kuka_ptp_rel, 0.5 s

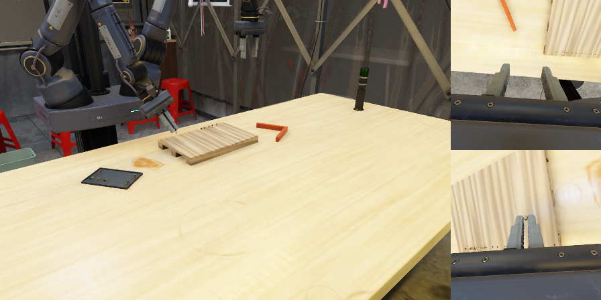R joints -48 54 -12 119 22 -15 26, 409 94 85, 44 35 -83, -6 -91 -42, 6. L joints 4 12 -25 87 -13 73 -26, 399 451 302, 0 0 -100, 1 -100 0, 48. Torso joints 515. Base. Camera 1380 -455 477, -72 57 -40, 63 78 0

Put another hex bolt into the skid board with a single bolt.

R: PTP_REL {A1 -28.28, A2 12.67, A3 -12.47, A4 -8.14, A5 5.91, A6 5.04, A7 -8.99}
R: GRIP(0.0)
L: PTP_REL {A1 -0.10, A2 0.06, A3 0.04, A4 -0.03, A5 -0.05, A6 0.03, A7 0.15}
